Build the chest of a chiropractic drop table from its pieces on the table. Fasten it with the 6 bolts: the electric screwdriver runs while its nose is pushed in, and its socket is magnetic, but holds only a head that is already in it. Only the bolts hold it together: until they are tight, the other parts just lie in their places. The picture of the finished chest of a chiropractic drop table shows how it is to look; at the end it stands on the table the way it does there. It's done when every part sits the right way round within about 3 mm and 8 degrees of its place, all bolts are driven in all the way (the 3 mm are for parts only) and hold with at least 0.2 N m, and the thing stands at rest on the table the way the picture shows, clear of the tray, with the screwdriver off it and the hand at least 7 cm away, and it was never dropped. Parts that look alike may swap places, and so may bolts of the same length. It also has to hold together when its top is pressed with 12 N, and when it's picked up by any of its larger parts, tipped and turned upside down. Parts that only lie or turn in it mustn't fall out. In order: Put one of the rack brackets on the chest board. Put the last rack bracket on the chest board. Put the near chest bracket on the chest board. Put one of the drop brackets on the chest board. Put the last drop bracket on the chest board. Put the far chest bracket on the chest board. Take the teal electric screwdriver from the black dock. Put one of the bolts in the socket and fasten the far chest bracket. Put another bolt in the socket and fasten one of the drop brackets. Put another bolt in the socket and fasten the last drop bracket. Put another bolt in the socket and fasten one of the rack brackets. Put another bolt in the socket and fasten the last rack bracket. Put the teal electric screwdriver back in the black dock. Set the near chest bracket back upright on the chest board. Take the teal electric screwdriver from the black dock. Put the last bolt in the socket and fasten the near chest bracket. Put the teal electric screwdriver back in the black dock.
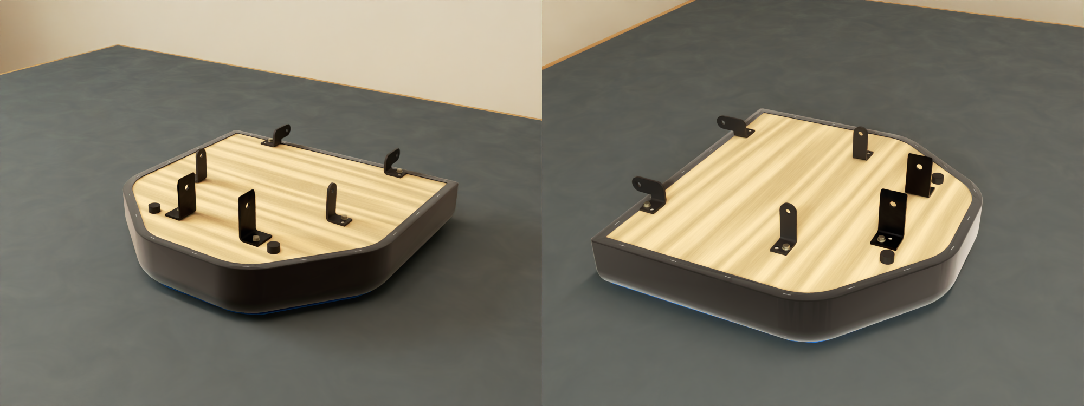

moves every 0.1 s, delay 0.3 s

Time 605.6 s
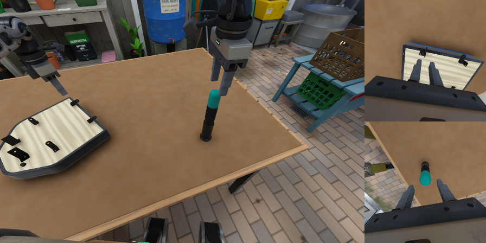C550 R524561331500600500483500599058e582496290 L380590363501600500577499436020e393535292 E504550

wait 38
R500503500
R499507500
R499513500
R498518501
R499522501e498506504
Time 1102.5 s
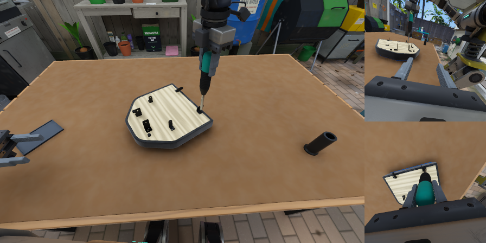C550 R518562352501600500555500417035e563499296 L396587299600500510510498401061e370539248 E504550

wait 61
R500499500
R500500500
R500501501
R500502501
R500503501
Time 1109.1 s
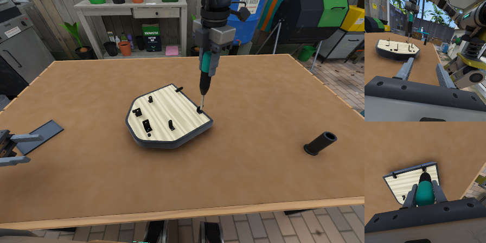C550 R518562352500600500555500417035e563499296 L396587299599500510510499401058e370539248 E504550

R500503501
R500502500
R500501500
R501501500
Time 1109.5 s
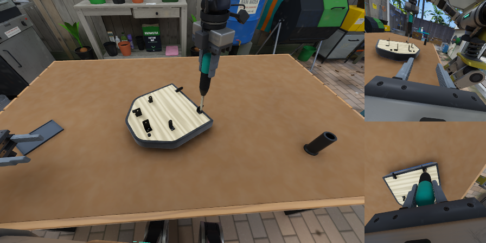C550 R518563353500600500555500417035e563500297 L396587299599500510510499401058e370539248 E504550

R501501500
R500502500
hold
hold
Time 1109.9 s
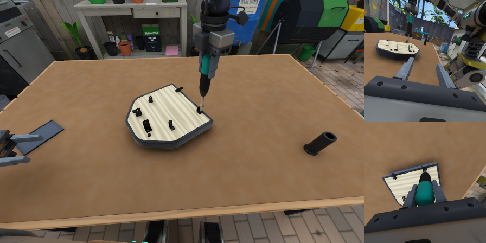C550 R519564353500600500555500417035e563500297 L396587299599500510510499401058e370539248 E504550

hold
hold
hold
hold
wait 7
